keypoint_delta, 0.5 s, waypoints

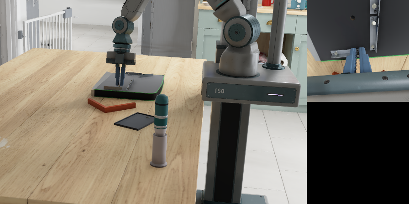R -110 525 1961, -2 98 -22, 99 0 -11, 6. Base. Camera 581, 1 29 96, 100 -4 0

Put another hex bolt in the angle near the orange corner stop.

R499508497506501502494501504 B500500500
